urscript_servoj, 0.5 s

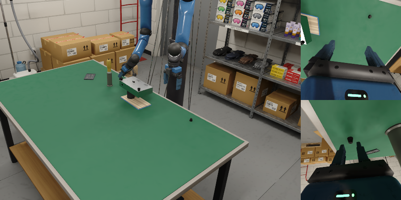R joints -33 -13 84 -36 -87 116, 319 -217 44, 14 -60 -79, 97 23 0, 36. L joints 34 15 99 0 -114 -34, 439 463 252, 0 0 -100, 0 100 0, 94. Torso joints 815. Base. Camera 1559 1483 965, -60 -64 -48, -75 67 3
servoj([-0.5692, -0.2216, 1.4683, -0.6216, -1.5123, 2.0301]) # right
rq_move(158) # right
servoj([0.6011, 0.2664, 1.7265, -0.0001, -1.9930, -0.6011]) # left
rq_move(0) # left
set_torso([0.815])
set_base([0.000, 0.000, 0.0000])

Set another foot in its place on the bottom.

servoj([-0.5392, -0.2013, 1.3759, -0.6333, -1.4361, 2.0499]) # right
set_base([0.000, 0.000, 0.0001])
